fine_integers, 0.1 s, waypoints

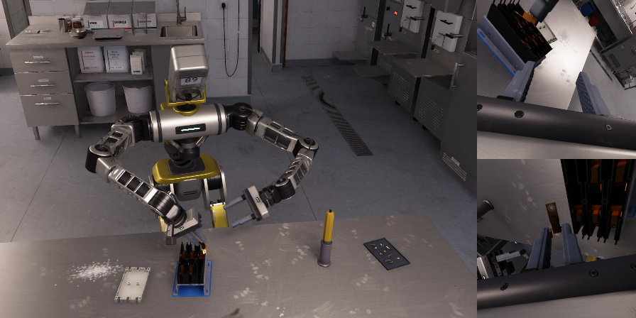R 540 -64 918, -7 53 -85, -25 -83 -50, 17. L 467 62 939, 0 -94 -35, -85 -19 50, 59. Base. Camera 1674 -261 1864, -84 24 -49, 28 96 0
53957,-6358,91753,-25718,2986,1805,1669,46702,6178,93853,17451,-9586,6695,5919,0,0,0

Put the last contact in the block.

56442,-7735,90641,-26798,3291,706,985,46701,6125,93850,17462,-9561,6671,5919,0,-11,-5
